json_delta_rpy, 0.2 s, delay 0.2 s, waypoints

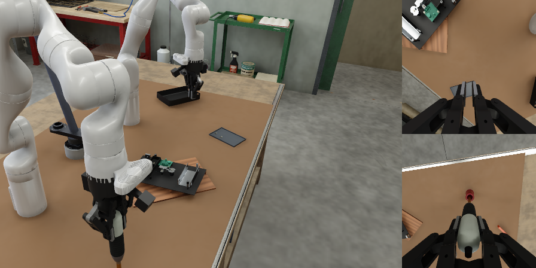R 524 -539 300, 2 1 -100, -13 -99 -1, 30. L 400 260 251, 0 0 -100, -77 64 0, 11. Camera 830 -972 829, -25 82 -51, 94 33 6

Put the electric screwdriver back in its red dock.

{"right": {"position": {"x": 0.3, "y": -1.4, "z": -54.5}, "rotation": {"roll": 0.2, "pitch": 0.0, "yaw": -0.6}, "grip": 0.24}, "left": {"position": {"x": 0.3, "y": 0.0, "z": 0.0}, "rotation": {"roll": -0.3, "pitch": 0.3, "yaw": -0.2}}}
